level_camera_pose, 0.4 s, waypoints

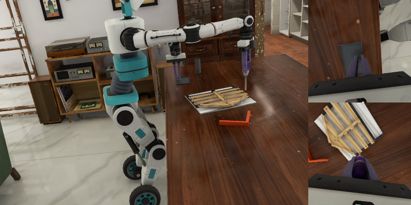R 442 498 1569, 0 100 -1, 57 1 82, 35. L 85 629 1973, 0 100 0, -100 0 4, 12. Base. Camera 663, -5 37 93, 99 13 0
R610625642500600499557501582035 L521657743500600500400500504012 B500500500

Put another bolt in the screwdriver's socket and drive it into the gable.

R610626643500600499557501582000
